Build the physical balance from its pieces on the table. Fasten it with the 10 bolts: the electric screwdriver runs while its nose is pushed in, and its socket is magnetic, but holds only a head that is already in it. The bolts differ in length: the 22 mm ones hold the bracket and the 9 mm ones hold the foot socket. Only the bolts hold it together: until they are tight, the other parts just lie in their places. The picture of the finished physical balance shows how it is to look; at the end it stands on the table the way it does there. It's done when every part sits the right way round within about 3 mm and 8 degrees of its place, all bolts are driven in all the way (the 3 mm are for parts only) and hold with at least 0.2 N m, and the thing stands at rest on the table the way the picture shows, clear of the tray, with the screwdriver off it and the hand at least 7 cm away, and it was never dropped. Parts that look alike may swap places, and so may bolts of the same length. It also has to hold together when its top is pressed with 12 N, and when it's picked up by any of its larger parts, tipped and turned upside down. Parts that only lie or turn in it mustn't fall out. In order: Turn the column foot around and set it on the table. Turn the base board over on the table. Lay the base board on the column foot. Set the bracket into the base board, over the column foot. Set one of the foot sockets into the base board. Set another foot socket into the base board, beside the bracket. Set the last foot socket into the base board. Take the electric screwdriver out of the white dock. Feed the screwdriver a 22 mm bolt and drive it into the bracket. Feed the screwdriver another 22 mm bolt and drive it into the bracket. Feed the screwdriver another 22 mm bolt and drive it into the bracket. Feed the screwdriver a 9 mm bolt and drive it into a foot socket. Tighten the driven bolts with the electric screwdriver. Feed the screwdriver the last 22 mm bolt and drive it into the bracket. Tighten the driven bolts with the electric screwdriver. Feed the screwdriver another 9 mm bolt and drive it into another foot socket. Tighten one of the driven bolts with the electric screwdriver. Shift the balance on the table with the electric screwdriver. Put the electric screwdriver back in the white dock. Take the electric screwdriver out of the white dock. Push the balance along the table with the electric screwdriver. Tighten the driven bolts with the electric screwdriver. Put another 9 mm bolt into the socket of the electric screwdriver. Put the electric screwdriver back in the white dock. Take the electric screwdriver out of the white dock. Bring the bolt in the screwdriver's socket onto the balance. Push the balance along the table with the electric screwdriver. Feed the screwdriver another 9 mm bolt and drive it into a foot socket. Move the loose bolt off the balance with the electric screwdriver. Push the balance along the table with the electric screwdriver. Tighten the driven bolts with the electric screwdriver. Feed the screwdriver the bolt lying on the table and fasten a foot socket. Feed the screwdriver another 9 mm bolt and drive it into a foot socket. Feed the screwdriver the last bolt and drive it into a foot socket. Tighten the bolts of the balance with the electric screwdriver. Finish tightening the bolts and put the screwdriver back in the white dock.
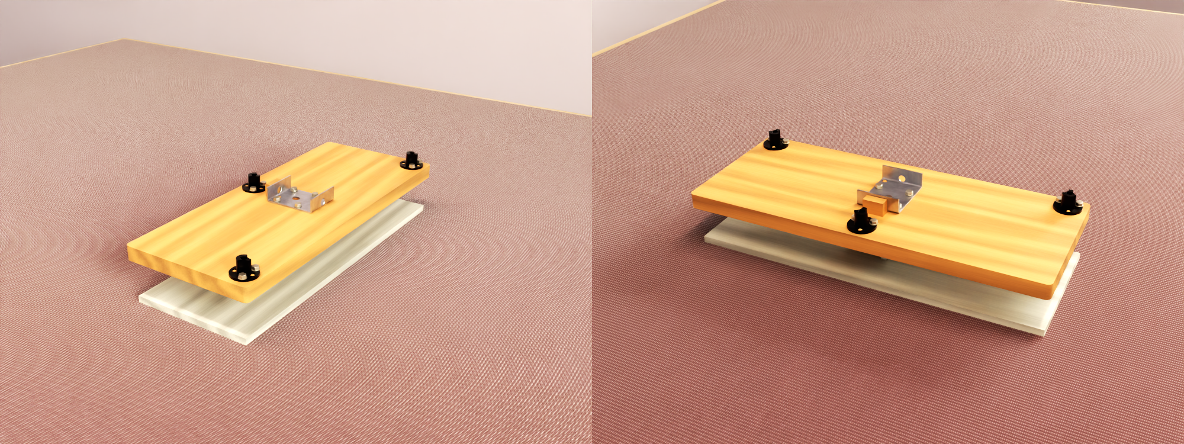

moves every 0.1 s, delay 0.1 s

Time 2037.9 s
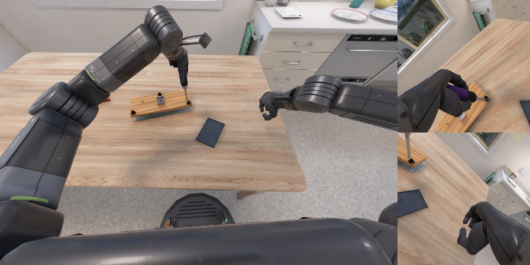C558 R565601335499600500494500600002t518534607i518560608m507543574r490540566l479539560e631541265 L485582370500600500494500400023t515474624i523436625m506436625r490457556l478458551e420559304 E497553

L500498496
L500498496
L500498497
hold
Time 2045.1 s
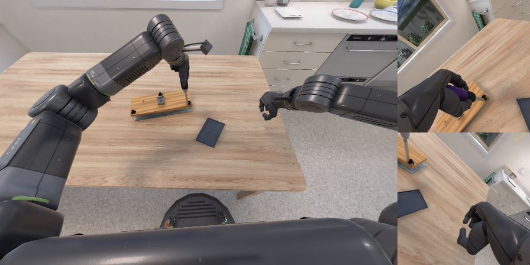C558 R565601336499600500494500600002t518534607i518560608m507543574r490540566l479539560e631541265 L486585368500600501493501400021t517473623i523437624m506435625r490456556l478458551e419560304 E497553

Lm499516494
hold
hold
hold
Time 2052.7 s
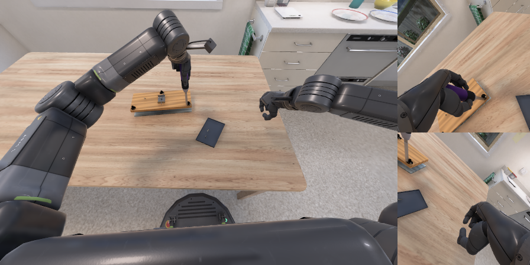C558 R567606338499600500495500600002t518534607i518560608m507543574r490540566l479539560e632546266 L489590373494600494493493400026t519474624i525434625m506431626r490457556l478458551e424564309 E497553

L499499500t499503500
L498500499m500499500
L499501499
hold
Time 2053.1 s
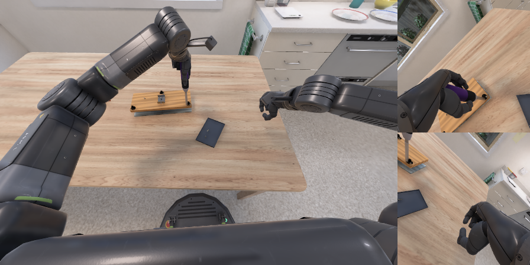C558 R565601335499600500494500600002t518534607i518560608m507543574r490540566l479539560e631541265 L486585370494600492494492401032t518477624i525432625m506429626r490457556l478458551e425558306 E497553

L500501499
hold
hold
hold
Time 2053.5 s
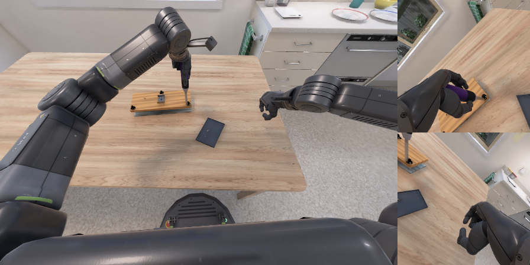C558 R565601335499600500494500600002t518534607i518560608m507543574r490540566l479539560e631541265 L487585370493600493494492400032t518477624i525432625m506429626r490457556l478458551e425558306 E497553

hold
hold
hold
Lt500499499r500499500
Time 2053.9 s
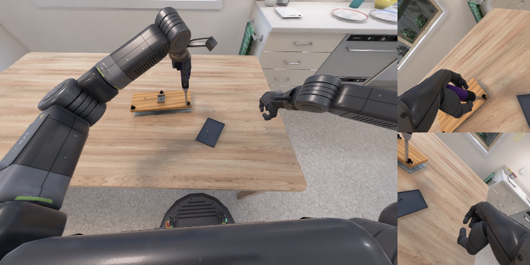C558 R565601335499600500494500600002t518534607i518560608m507543574r490540566l479539560e631541265 L487585370493600493494492400032t518477624i525432625m506429626r490457556l478458551e425558306 E497553

L499501499
Lt497500501i499500500m500501500r500503510l501503509
Lt497497501i499503500m500503499r500503508l501503508
L499500498t498491499i499505499m500506498r500502504l501501504
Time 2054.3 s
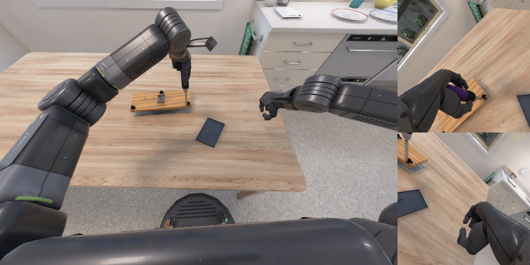C558 R565601335499600500494500600002t518534607i518560608m507543574r490540566l479539560e631541265 L487586370493600493494492400031t517477624i524432625m506429626r490459561l479461555e425558306 E497553

Lt501483496i499508498m500508497r500500497l500499498
Lt502479493i498511496m500510496l501500497
L499501498r500500497l501499498
Lt501479494i498512497m500511497r500499497l501499498
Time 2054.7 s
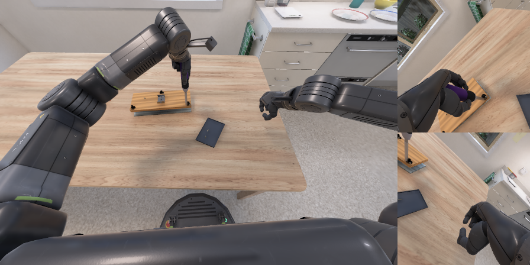C558 R565601335499600500494500600002t518534607i518560608m507543574r490540566l479539560e631541265 L487586370493600493494492400023t516472623i523435624m506433624r490459561l479460555e425558306 E497553

Li499512497l500500498
Lr500499497l500500498
Ll500500498
Lt502479493r500499497
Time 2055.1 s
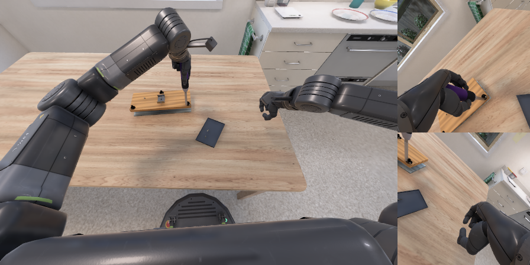C558 R565601335499600500494500600002t518534607i518560608m507543574r490540566l479539560e631541265 L487586370493600493494492400023t516472624i524435625m506433625r490458558l479460552e425558306 E497553

Ll500499499
Lr500499498
Le512523499
Ll500499499
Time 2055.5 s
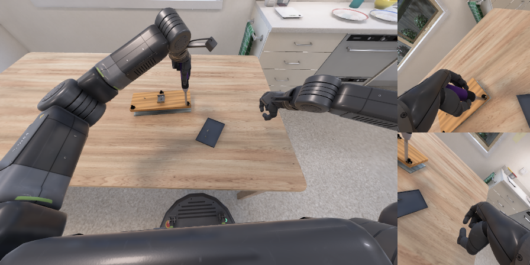C558 R565601335499600500494500600002t518534607i518560608m507543574r490540566l479539560e631541265 L486585370493600493494493400023t516472623i524436625m506433625r490457557l478459551e425558306 E497553

hold
L498499499500500499500
L495500499500500497500
L490500500499500494500
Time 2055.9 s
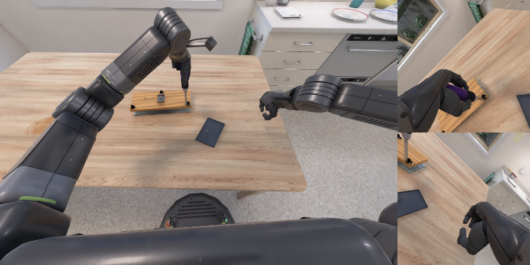C558 R565601335499600500494500600002t518534607i518560608m507543574r490540566l479539560e631541265 L486585370494600493494493400022t516472623i524436625m506433625r490457556l478458550e427564305 E497553

L486500500499500491500
L484500501499500489500
L483501501499500489500
L484502501498500489500
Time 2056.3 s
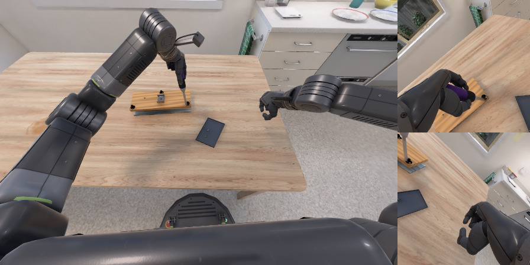C558 R565601335499600500494500600002t518534607i518560608m507543574r490540566l479539560e631541265 L481585371508599492493492401022t516472623i524436625m506434625r490457556l478458550e420567303 E497553

L484503500498500489500
L484503500499500489500
L484504500499500489500
L484504500499500489500
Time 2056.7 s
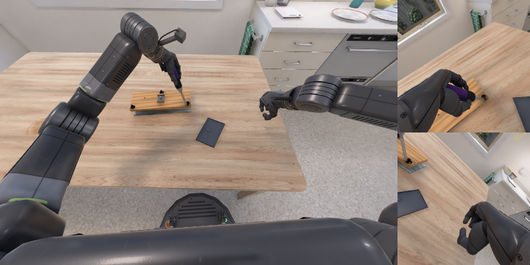C558 R565601335499600500494500600002t518534607i518560608m507543574r490540566l479539560e631541265 L476586371520597490491492401022t516472623i524436625m506434625r490457556l478458550e415571300 E497553

L484505500499500489500
L487503499499500491500
L492499499499500495500
L496494499499500498500
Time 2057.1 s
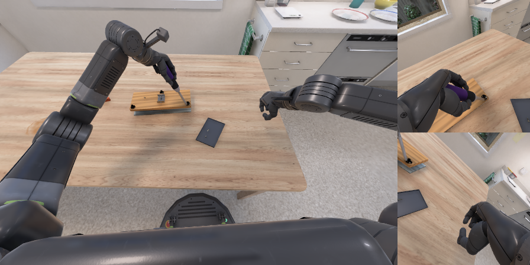C558 R564602334499600500493500600002t518534607i518560608m507543574r490540566l479539560e630541264 L470588369533594489491492401022t516472623i524436625m506433625r490457556l478458550e409575293 E497553

L497487500m499511496
L497482499
L497481499
L498486499
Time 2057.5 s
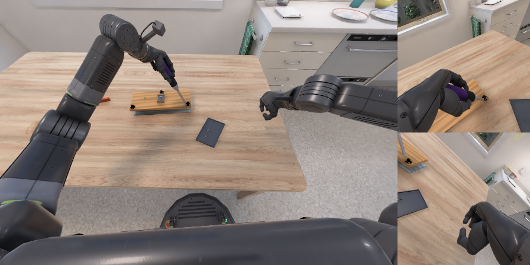C558 R565601335499600500494500600002t518534607i518560608m507543574r490540566l479539560e631541264 L470583371534593488490491401022t516472623i524436625m505434625r490457556l478458550e410573296 E497553

L498491499
L499496499
hold
hold
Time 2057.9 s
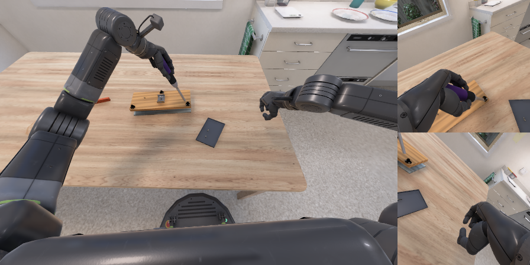C558 R564602334499600500493500600002t518534607i518560608m507543574r490540566l479539560e630541263 L468581369534593488491491401022t516472623i524436625m505434625r490457556l478458550e409572294 E497553

hold
hold
hold
hold
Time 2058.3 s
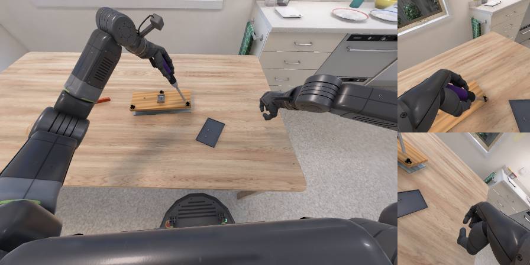C558 R564602334499600500493500600002t518534607i518560608m507543574r490540566l479539560e630541263 L469581369534593488491491401022t516472623i524436625m505434625r490457556l478458550e409572294 E497553

hold
hold
hold
hold
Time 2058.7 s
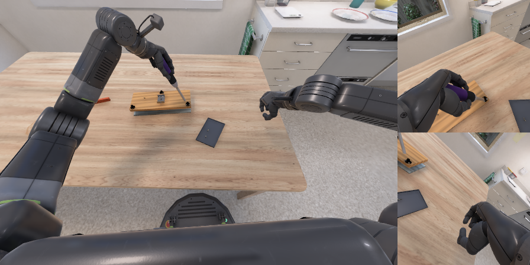C558 R564602334499600500493500600002t518534607i518560608m507543574r490540566l479539560e630541263 L469581369534593488491491401022t516472623i524436625m505434625r490457556l478458550e409572294 E497553

hold
hold
hold
hold
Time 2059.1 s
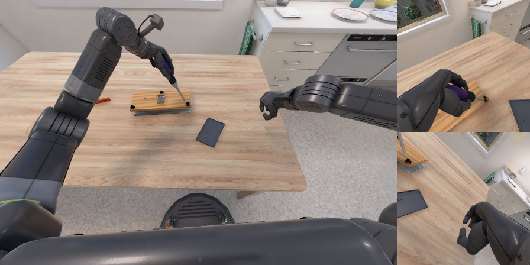C558 R564602334499600500493500600002t518534607i518560608m507543574r490540566l479539560e630541263 L469581369534593488491491401022t516472623i524436625m505434625r490457556l478458550e409572294 E497553

hold
Lm501511495
hold
hold
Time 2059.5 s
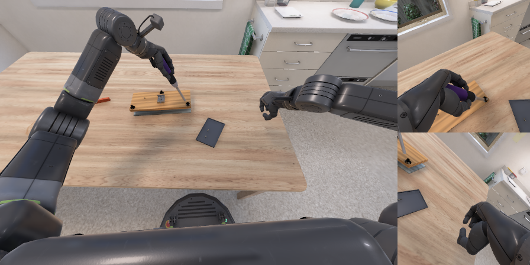C558 R564602334499600500493500600002t518534607i518560608m507543574r490540566l479539560e630541263 L469581369534593488491491401022t516472624i524436625m506434625r490457556l478458550e409572294 E497553

hold
hold
hold
hold
